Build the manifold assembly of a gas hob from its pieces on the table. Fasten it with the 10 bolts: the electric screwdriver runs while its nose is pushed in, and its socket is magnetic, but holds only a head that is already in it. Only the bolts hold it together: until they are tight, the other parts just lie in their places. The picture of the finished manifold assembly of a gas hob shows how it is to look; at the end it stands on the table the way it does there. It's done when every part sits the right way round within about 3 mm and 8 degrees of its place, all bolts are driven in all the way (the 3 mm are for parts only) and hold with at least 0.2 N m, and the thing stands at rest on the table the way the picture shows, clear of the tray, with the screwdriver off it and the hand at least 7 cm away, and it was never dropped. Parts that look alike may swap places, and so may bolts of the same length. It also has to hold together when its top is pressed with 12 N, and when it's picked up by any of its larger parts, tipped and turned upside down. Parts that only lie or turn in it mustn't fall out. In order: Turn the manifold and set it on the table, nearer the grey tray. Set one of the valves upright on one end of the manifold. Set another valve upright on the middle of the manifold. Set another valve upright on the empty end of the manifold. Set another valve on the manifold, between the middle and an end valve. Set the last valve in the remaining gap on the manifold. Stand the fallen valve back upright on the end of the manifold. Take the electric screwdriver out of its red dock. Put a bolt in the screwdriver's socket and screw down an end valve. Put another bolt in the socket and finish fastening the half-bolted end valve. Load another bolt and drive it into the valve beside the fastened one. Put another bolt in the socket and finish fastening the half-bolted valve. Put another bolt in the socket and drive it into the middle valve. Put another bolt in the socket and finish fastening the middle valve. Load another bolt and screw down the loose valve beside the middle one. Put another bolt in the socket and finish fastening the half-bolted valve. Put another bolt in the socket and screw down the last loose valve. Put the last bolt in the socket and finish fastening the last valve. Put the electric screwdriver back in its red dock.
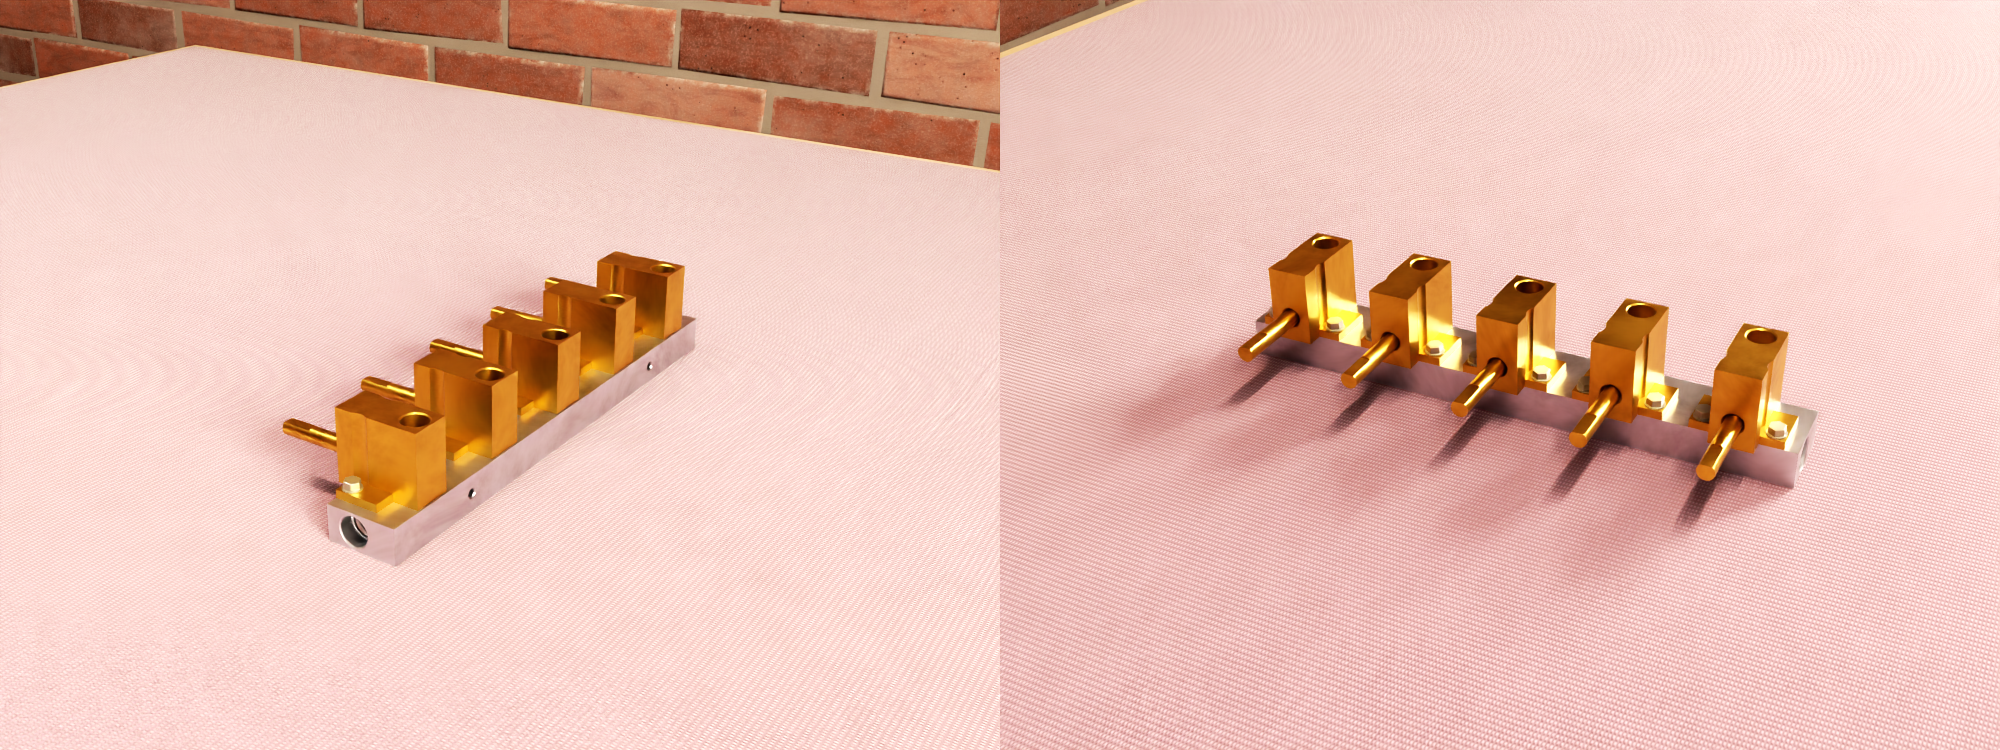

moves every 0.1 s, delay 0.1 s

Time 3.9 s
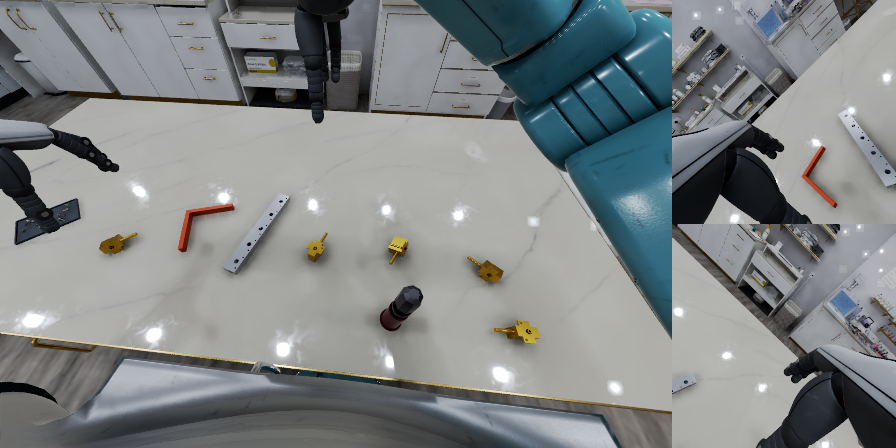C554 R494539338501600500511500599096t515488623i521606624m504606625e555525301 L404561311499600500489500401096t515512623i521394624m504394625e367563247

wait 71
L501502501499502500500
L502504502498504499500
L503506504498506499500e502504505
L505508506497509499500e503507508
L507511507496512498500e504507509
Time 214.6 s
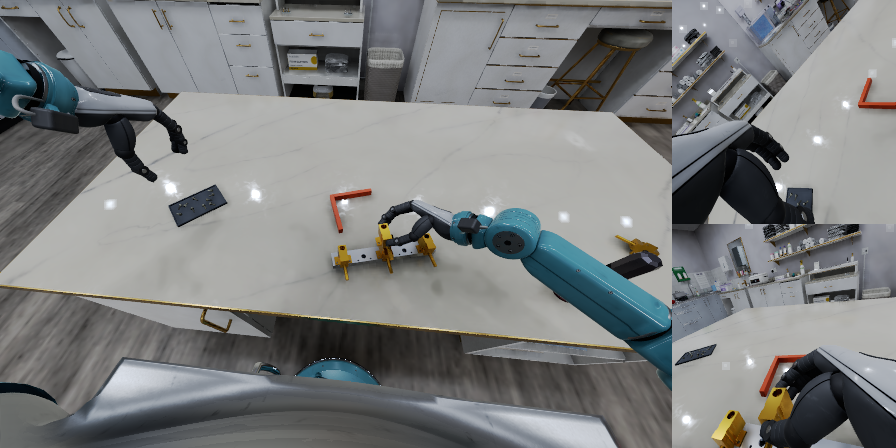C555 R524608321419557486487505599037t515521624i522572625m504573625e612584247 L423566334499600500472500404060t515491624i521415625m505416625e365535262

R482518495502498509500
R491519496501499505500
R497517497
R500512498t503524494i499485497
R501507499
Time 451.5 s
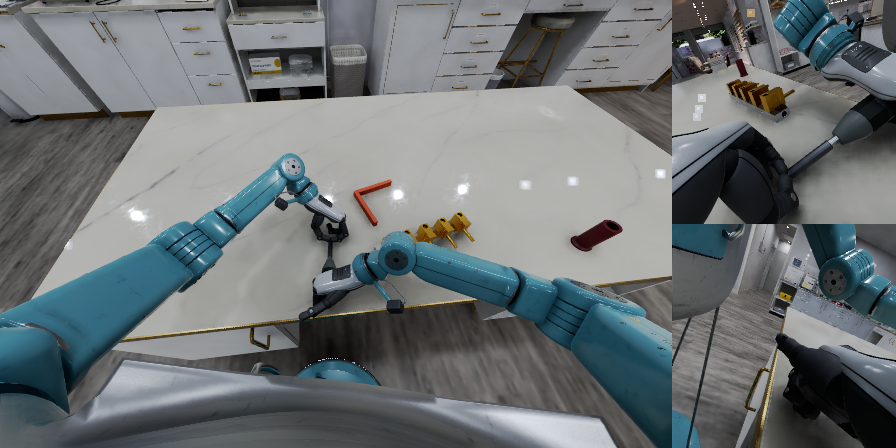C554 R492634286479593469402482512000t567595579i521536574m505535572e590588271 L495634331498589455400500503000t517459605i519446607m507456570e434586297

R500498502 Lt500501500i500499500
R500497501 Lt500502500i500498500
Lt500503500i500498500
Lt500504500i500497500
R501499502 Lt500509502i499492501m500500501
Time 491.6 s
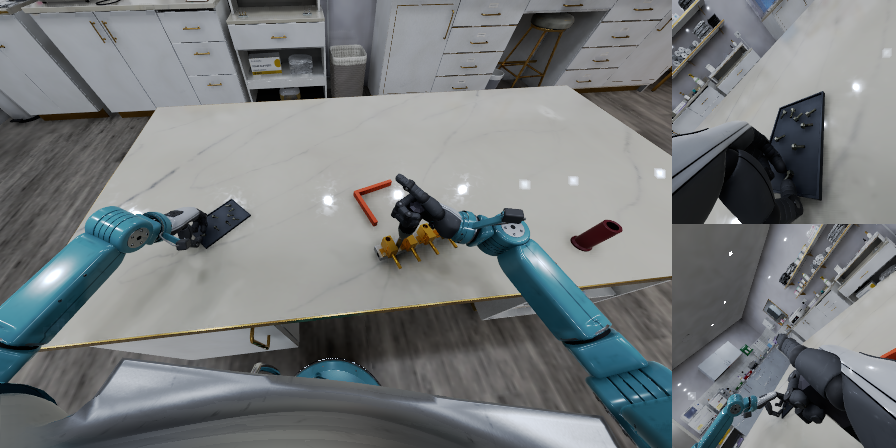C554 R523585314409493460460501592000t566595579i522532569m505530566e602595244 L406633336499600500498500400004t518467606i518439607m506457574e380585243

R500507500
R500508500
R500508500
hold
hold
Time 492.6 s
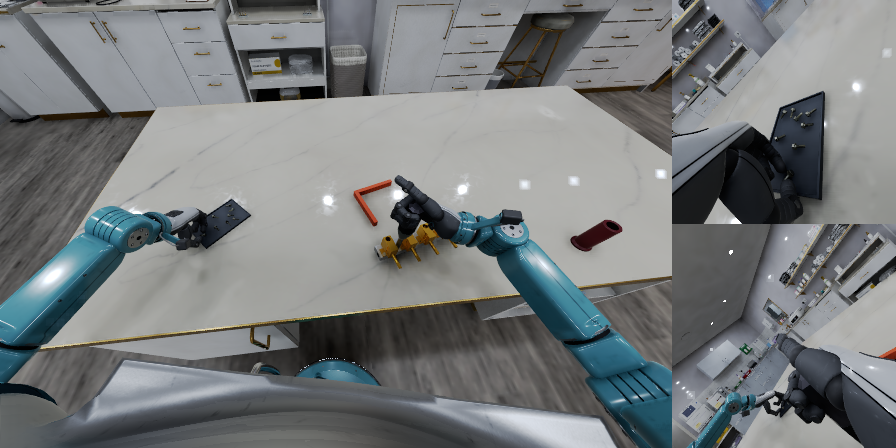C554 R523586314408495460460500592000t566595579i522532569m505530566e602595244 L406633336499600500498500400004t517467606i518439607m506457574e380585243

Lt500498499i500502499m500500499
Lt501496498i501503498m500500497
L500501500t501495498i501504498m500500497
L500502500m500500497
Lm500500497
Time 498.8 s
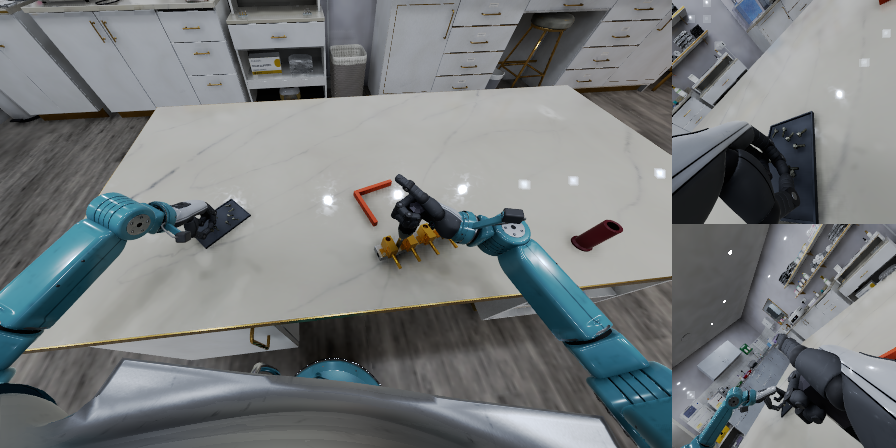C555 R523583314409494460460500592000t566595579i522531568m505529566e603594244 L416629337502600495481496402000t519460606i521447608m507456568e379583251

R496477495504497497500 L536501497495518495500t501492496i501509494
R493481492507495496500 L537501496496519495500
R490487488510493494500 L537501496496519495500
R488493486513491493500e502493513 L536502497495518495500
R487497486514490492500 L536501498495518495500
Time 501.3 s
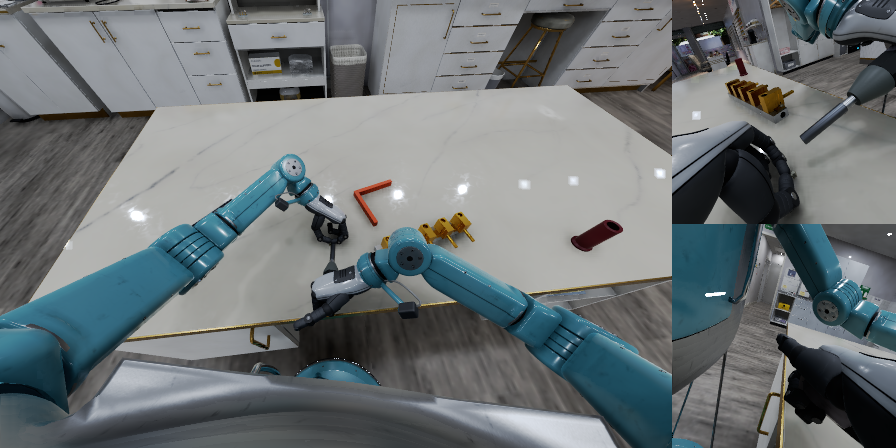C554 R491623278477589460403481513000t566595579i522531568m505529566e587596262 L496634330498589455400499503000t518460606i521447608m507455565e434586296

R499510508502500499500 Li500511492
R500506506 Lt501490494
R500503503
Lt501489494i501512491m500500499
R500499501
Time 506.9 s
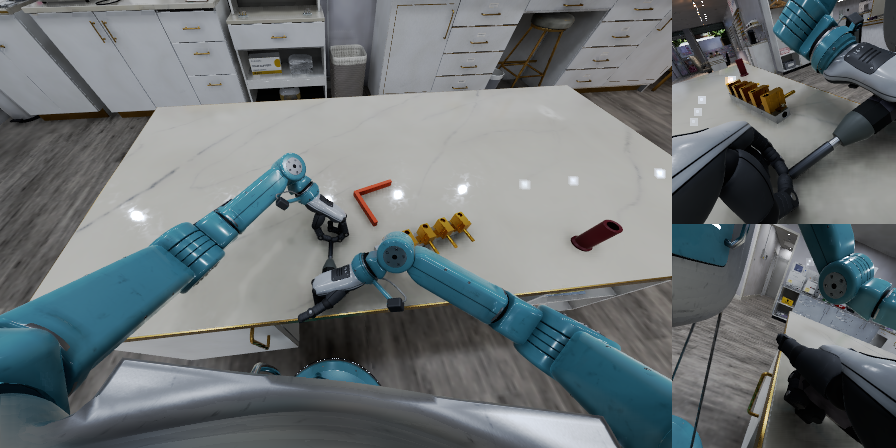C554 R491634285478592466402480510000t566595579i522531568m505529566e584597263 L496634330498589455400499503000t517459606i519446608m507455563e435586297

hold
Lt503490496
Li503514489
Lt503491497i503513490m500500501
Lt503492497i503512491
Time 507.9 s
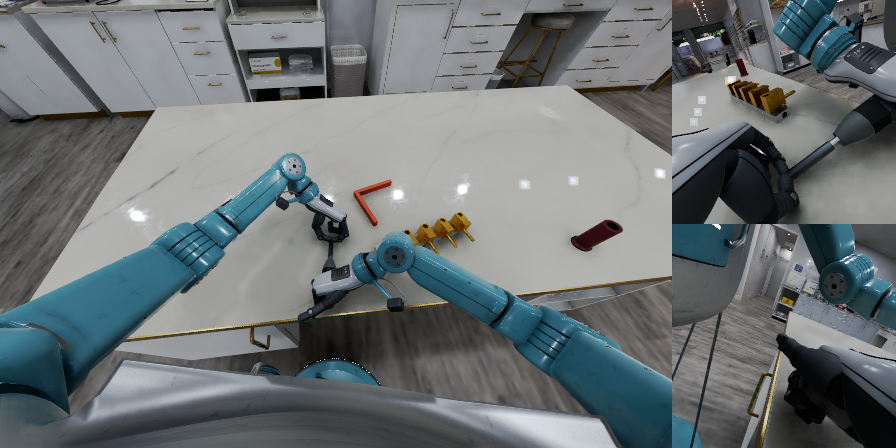C554 R491633285478592466402480510000t566595579i522531568m505529566e584597263 L496634330498589455400499503000t518460606i520446608m507455565e435586297

Lt502494498
Lt501493498i501511492
Lt501492497i501511492
Lt501490494i500508497
hold
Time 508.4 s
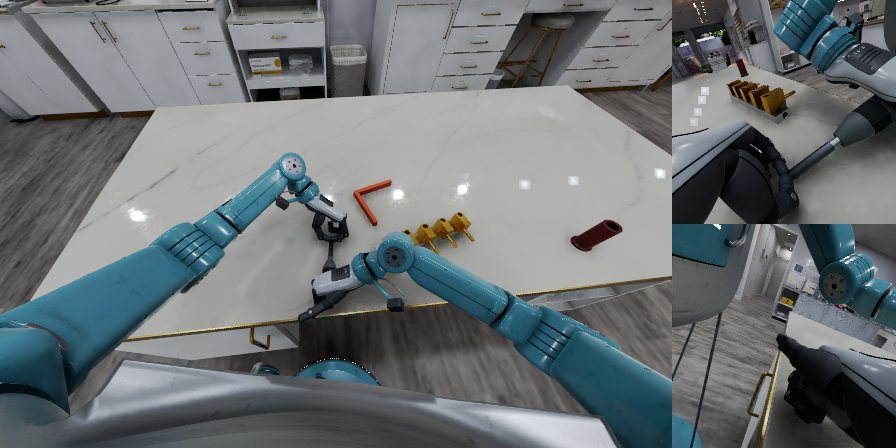C554 R491634285478592466402480510000t566595579i522531568m505529566e584597263 L496634331498589455400500503000t518459606i520449606m507455566e435586297

hold
hold
Lt500494497i499505498
Lt500496498i499504499
Lt500497499i499502500m500501502
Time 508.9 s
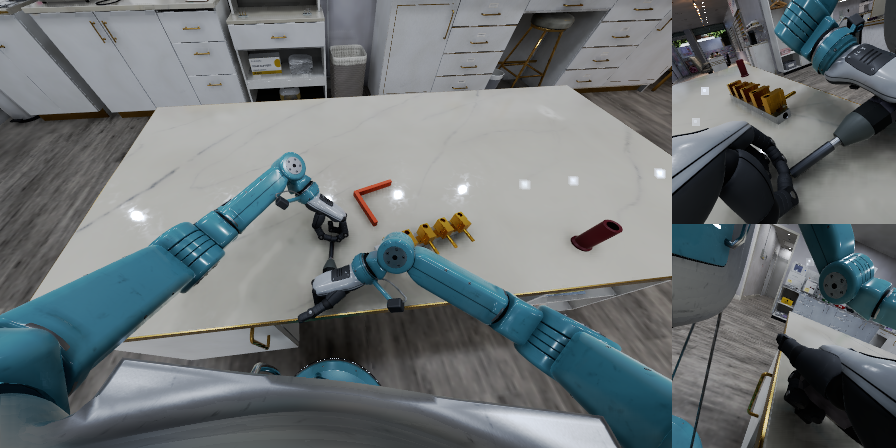C554 R491634285478592466403480510000t566595579i522531568m505529566e584597263 L496633331499589455400500503000t517458605i519449606m507455566e435586297

Lt501498499m500501503
hold
Lm500500502
hold
hold
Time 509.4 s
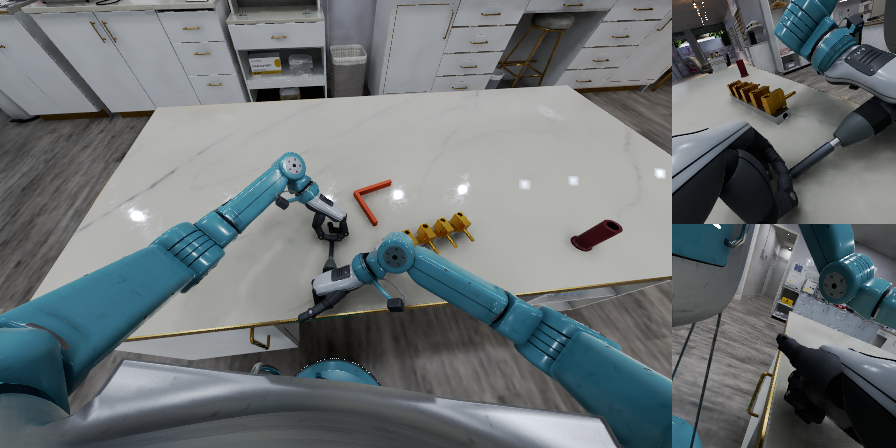C554 R491634285478592466402480510000t566595579i522531568m505529566e584597263 L496633331499589455400500503000t517459605i519449606m507457569e435586297

Lm499500501
Li500502500
Lt501501500i500498501m500500502
R501499503 Lt500507502i499492501m500500502
Lt500510502i498489501m500500502
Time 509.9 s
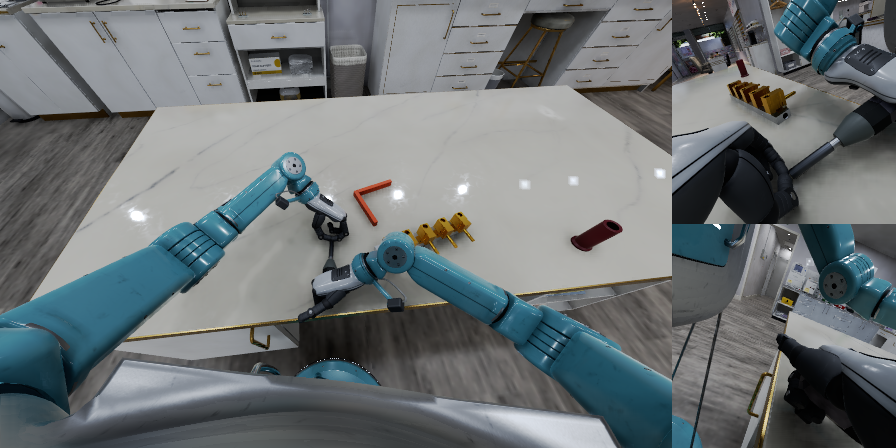C554 R491633285478591466403480510000t566595579i522531568m505529566e584597263 L496633330498589455400500503000t517461606i519447606m506457571e435586297

R502499502 Lt500510502i498489502m500500502
Li499492501m500500502
Lt500505501m500500502
R500498500 Lt500504500m500500502
R500497499 L499501499t500504500i500500501
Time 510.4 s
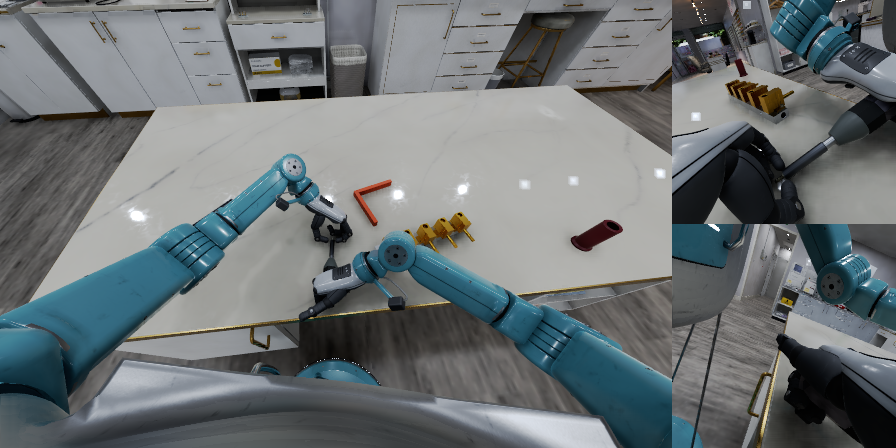C554 R491633286478591466403480510000t565595579i522532568m505529566e585597263 L496634330498589455400499503008t518469606i518435607m506457574e434586296

R499495496 L499498498t500498499i500502499m500499500
R499492494 L498493498t500492497i501507497m500500497
R500488491500500500500 L497484500t501486495i502511495
R502484491499501501500 L495476501501499500500t501488495i502510495m500500497
R505479494497503502500 L492468501501497501500t499506503i499496503m500500502
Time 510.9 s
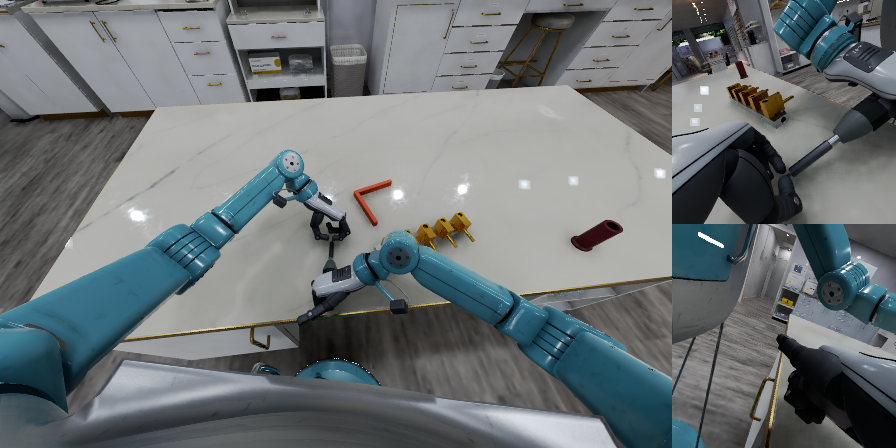C555 R491628282477591464403480511000t565595579i522532568m505529566e586596262 L495628329498590456400499502000t519459602i519445603m506457571e431586296

R508474499494506504500 L489463501501496501500
R511468506491509505500 L486464502502496501500t499510504
R513463512489510507500 L485470501502497501500m500500501
R513461515488511507500 L488478501501498501500
R514463515488512507500e516491498 L493486501500498500500
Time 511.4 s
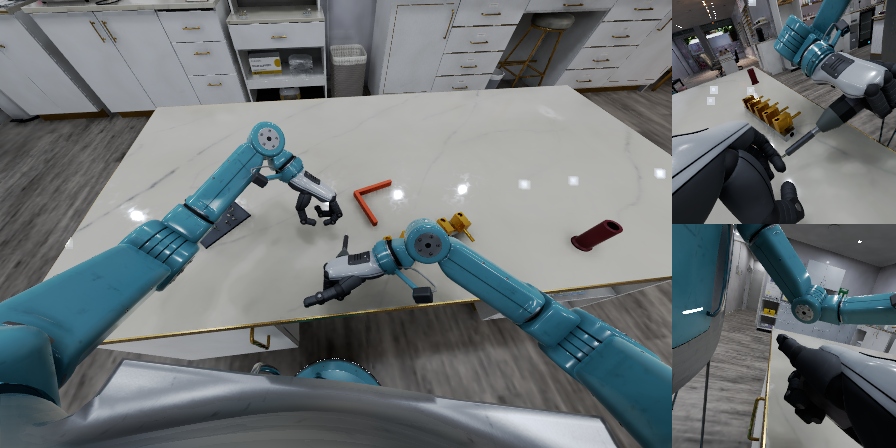C554 R496611285462580454408474530000t565595579i522532568m505529566e593593260 L488611330499591459400497496007t517469606i518437608m506457574e423584297

R515465515488512507500 L497493502
R516467514488512508500
R516471513488512508500
R516474512488511508500
R515476513488511507500
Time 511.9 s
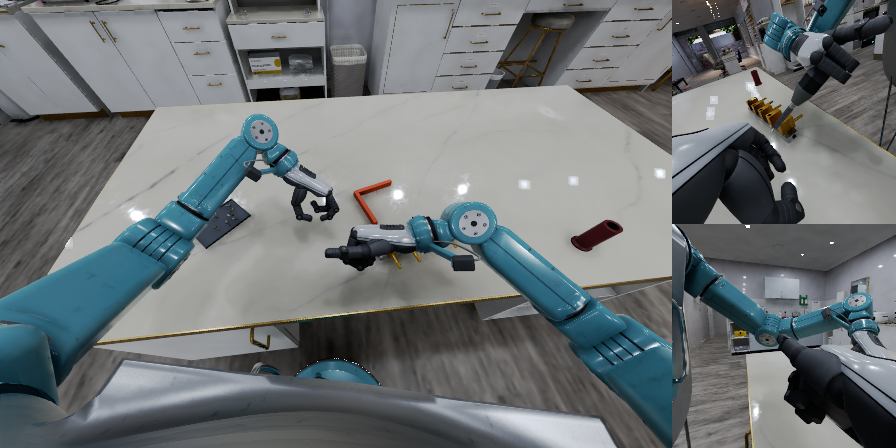C554 R504594292441562449422471555000t565595579i522532568m505529566e601590256 L487610331500591458400498495007t517469606i518437608m506457574e422583297

R515479513487512507500
R515481513488512507500
R516484512488511507500
R516486512488511507500
R515487512488512507500
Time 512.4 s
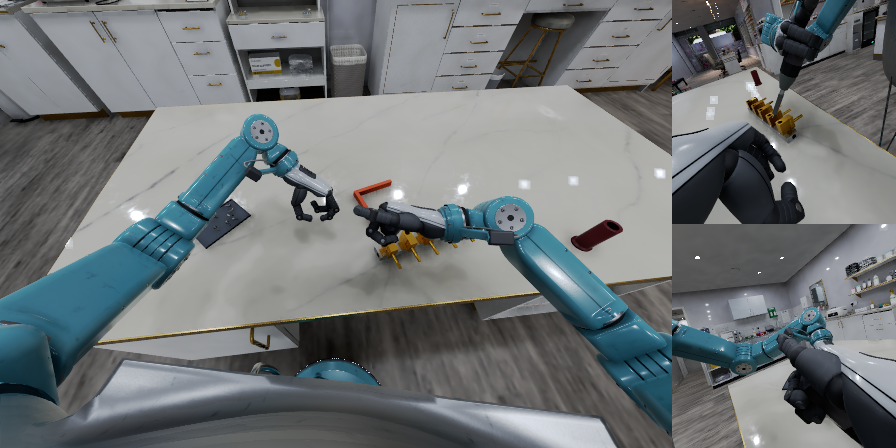C555 R511583299423541451439478576000t565595579i522532568m505529566e606589250 L487610331500591458400498495007t517469606i518437608m506457574e422583297

R514487512488512507500
R513490511488511507500
R512496510490510506500
R510502508493508504500
R507508506495505503500
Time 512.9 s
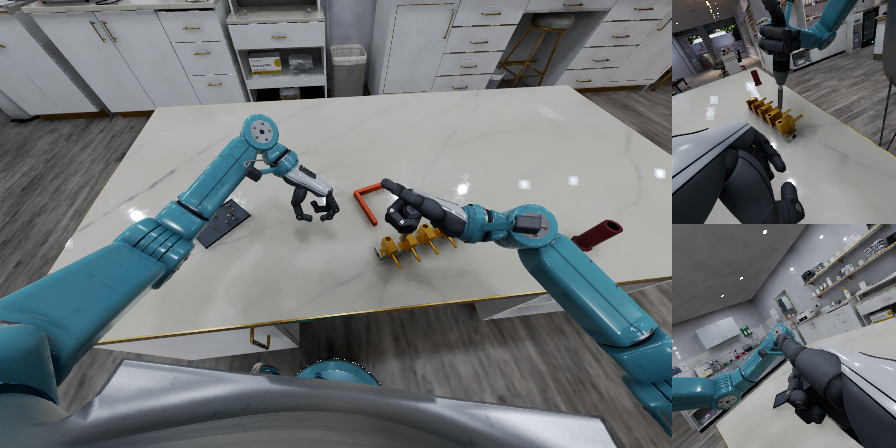C555 R517579305411522461458488590000t565595579i522532568m505529566e609588243 L487610331500591458400498495007t517469606i518437608m506457574e422583297

R504512504
R502511503
R501508502500500499500
hold
hold
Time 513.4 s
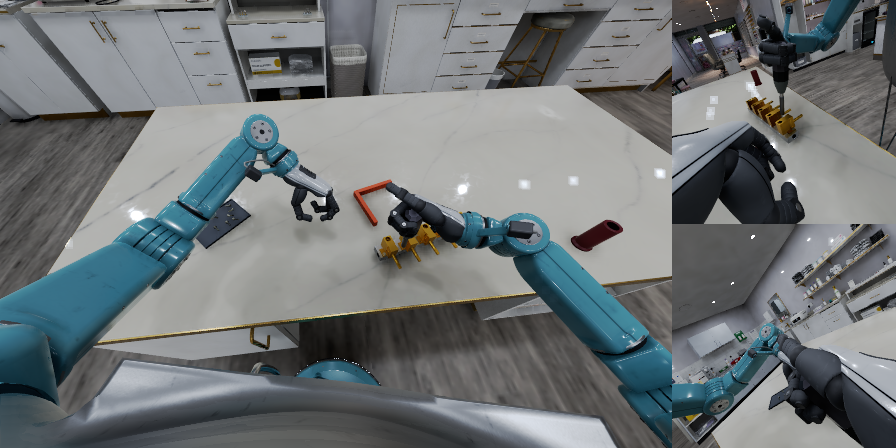C555 R519584306410519462459490591000t565595579i522532568m505529566e608590241 L487610331500591458400498495007t517469606i518437608m506457574e422583297

hold
hold
hold
hold
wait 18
L498500500t500497500i500502500
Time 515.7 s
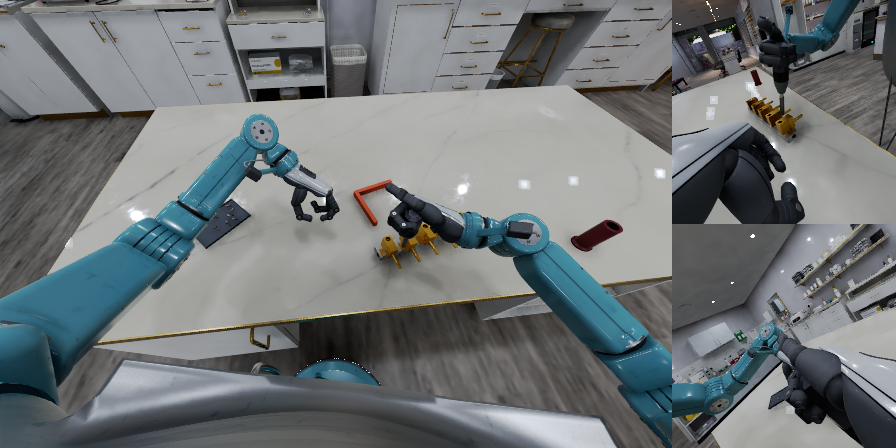C555 R519584306410519462459490591000t565595579i522532568m505529566e608590241 L487610331500591458400498495007t517469606i518437608m506457574e422583297

R501502501 L489502503502499501500t501496499i501503499
R503504502 L477505507504499501500t501491496i502508496m500500497
R504505504501500500500 L464509511506498501500t501487493i502513493
R505506504 L454511512507496501500t501490495i501510495m500500497
R503506503 L448511513508496501500t500506504i499494504m500500502
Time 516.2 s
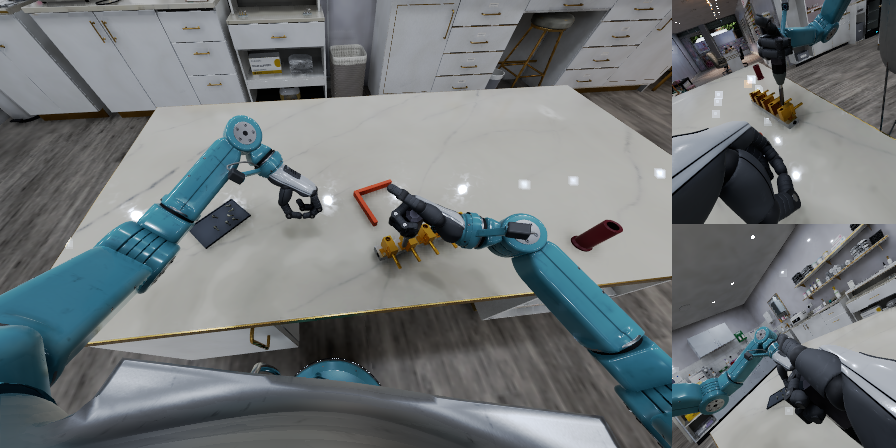C555 R520586308409518462460489591000t565595579i522532568m505529566e607591241 L473613335500594466400497491000t518459602i520447603m507457571e413583294

R501505501 L446511513508496501500t499508504
R500503500 L447512515508496501500
R499502498 L448513516508496501500m500500502
L448512516509496501500
R499501498 L448512515509496501500
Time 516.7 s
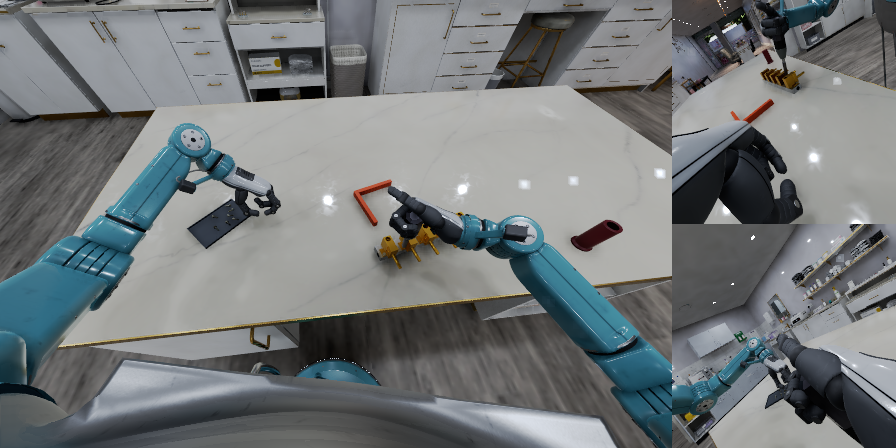C554 R520587308409519462460489591000t565595579i522532568m505529566e606592241 L446619344501598480401498484003t517467606i518440608m507457574e399581287

R499501498 L448512513508496502500
R499501499 L448513512508496502500
R501499502498500502500 L447513513509496502500
R504497506495500504500 L448513513508496501500
R508496510493500506500 L457510512507497501500
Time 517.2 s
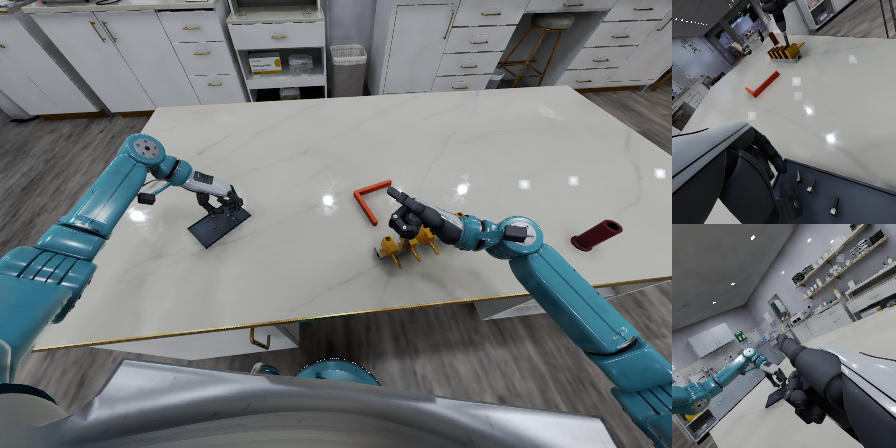C554 R521587308409516461460490591000t565595579i522531568m505529566e606592241 L418626352500600495403499476003t517467606i518440608m507457575e391578282

R511495513491500508500 L468506510505498501500
R513495514491500508500e497501506 L483502506503499501500
R513496514491500507500
R510497511493500506500
R507497508495501505500
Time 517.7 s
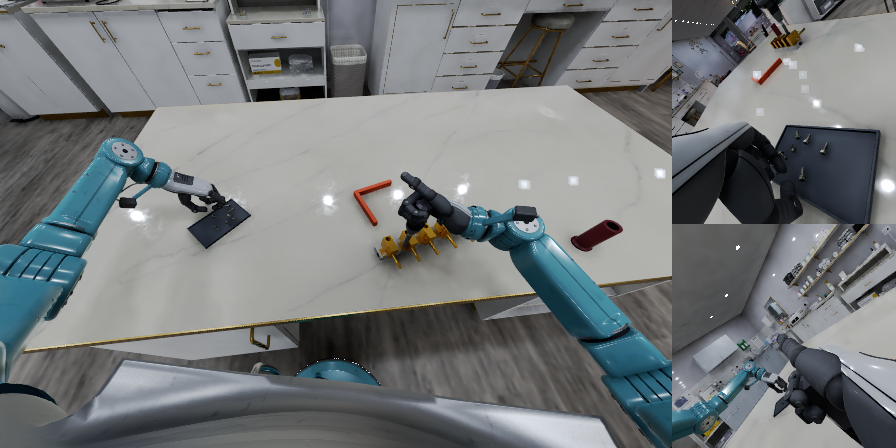C554 R526583315408500460460497592000t565595579i522531568m505529566e605592244 L409628355500600500403500474003t517467606i518440608m507457575e390577282

hold
hold
hold
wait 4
L504499499
R500500500 L510498497498500500500
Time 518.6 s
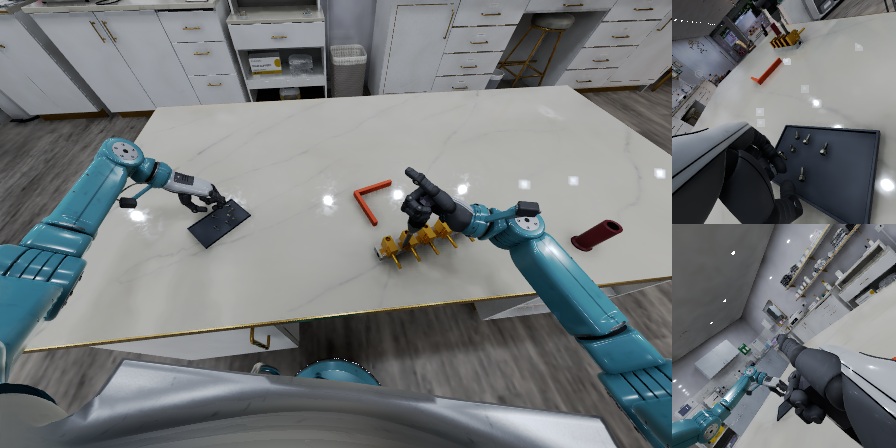C554 R527582316408498461461499592000t565595579i522531568m505529566e605592245 L410628355499600500403499474003t517467606i518440608m507457575e390577282

R499498498501500498500 L521495494496501500500
R497497495503500497500 L533493492495503500500
R493496491506500495500 L543490489494504499500
R489497487509500493500 L550488486492504498500
R486499485509500492500 L553487485492504498500
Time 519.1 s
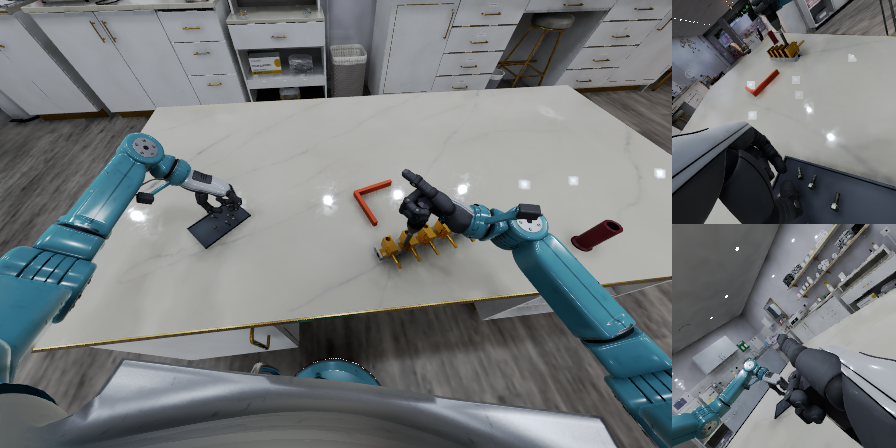C555 R524582312408507461460494592000t565595579i522531568m505529566e606591243 L428623349500600490402498479003t517467606i518440608m507457575e393579283

R486500486509500493500 L554486486492504499500
R489500489507500494500 L553485487491504499500
R494500492504499496500 L552485487491504499500
R497500495502500498500 L552487486492504498500
R499500498 L552489486492504498500
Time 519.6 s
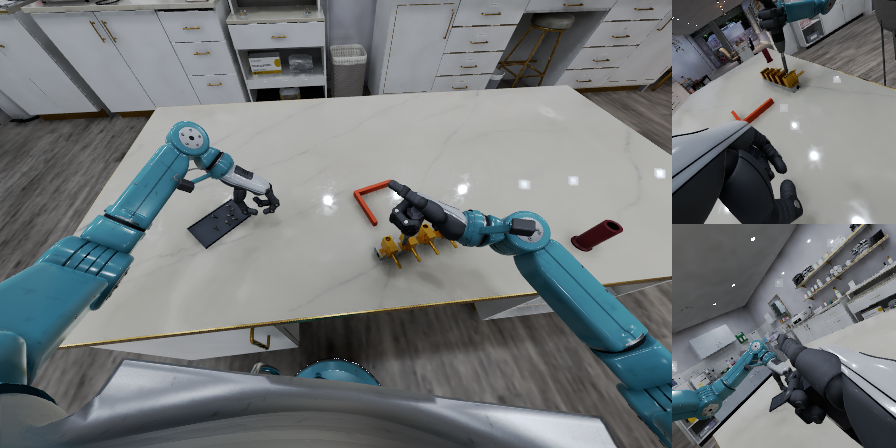C555 R519583307409518462460489591000t565595579i522532568m505529566e608590241 L456616341500597475401497487003t517467606i518440608m507457575e404582289

R500499500501500499500 L553490486491504499500
L553489486492504499500
L549489487492503499500
L543490490493503498500
L532492494495502499500
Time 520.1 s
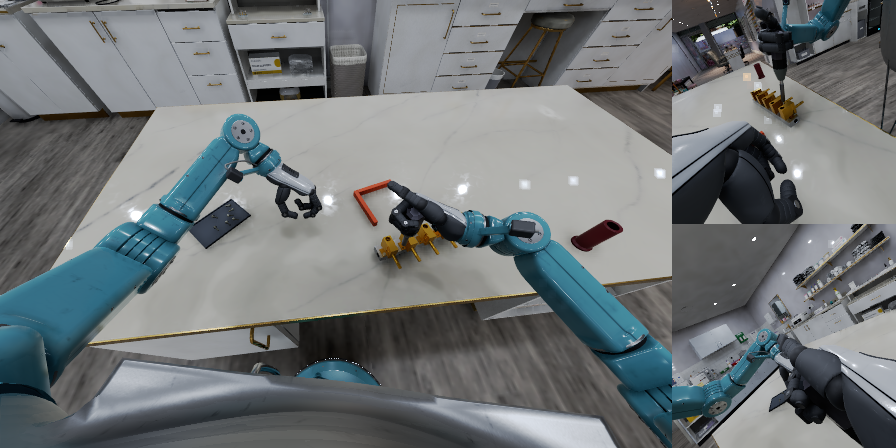C554 R519583307409518462459488591000t565595579i522532568m505529566e608590242 L482610333499592462400497494003t517467606i518440608m507457575e420583296

R500500500 L521495496497501499500
L510498498
hold
L500500500
hold
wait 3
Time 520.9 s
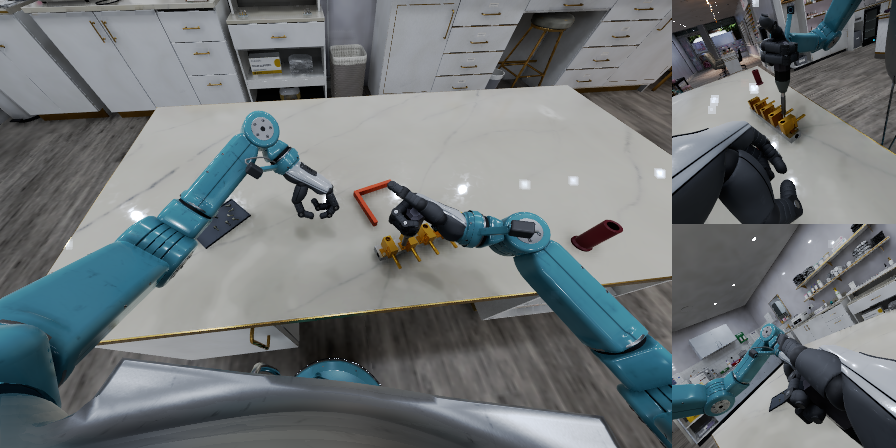C555 R519583307409518462460488591000t565595579i522532568m505529566e608590242 L488609332500591459400497495003t517467606i518440608m507457575e424583298

hold
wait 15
L498500500
R502502500 L489502502502500500500
R503505501 L476504504503499501500
R503508502 L461508508505497501500
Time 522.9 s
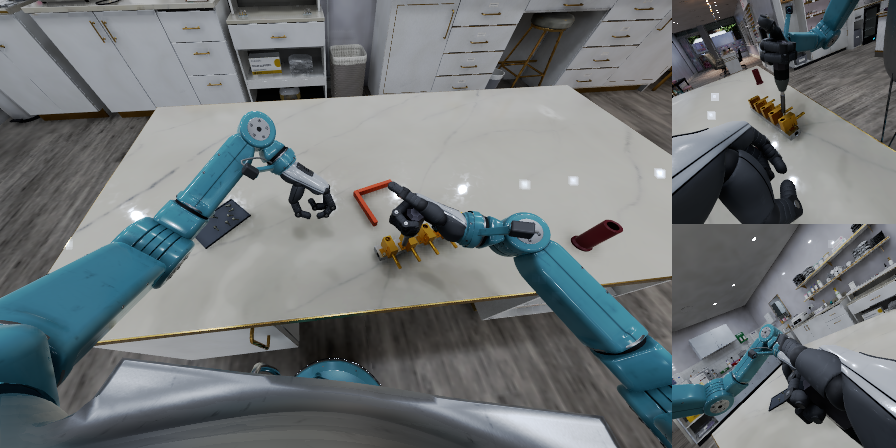C555 R520584307409518462460488591000t565595579i522532568m505529566e607591241 L483610333500592461400497494003t517467606i518440608m507457575e420583297

R503509502500499500500 L451511512507496501500
R502507501 L447512514508496501500
R501505500 L448512515508496501500
R500503499 L448512515509496501500
R500502498 L447512514509496501500
